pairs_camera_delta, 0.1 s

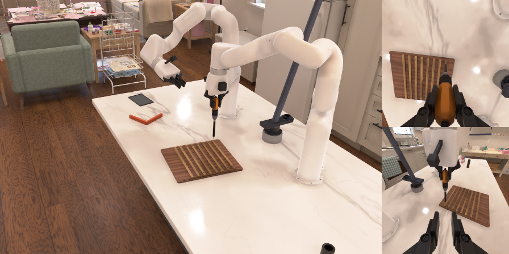R -57 -222 1868, 68 64 -36, -68 35 -65, 22. L 117 -116 1744, -4 86 51, 89 -20 41, 27. Camera 1740, 2 -87 -49

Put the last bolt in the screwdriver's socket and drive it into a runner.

R: position x=+0 y=+0 z=+0 | L: position x=+1 y=+8 z=+5 rotation rx=+0.0 ry=+0.1 rz=-0.1 grip=-25
